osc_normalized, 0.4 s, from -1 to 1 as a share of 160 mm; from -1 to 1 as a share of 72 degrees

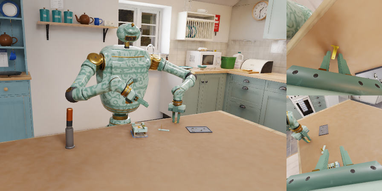R 538 -83 202, 32 77 -55, 93 -37 2, 34. L 410 244 12, 0 0 -100, 83 56 0, 22. Base. Camera 1618 -724 549, -84 49 -23, 49 87 4

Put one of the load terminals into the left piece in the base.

[0.000, 0.000, 0.000, 0.000, 0.000, 0.000, 0.38, 0.002, 0.001, -0.014, -0.002, 0.002, -0.001, 1.00, 0.000, 0.000, 0.000]
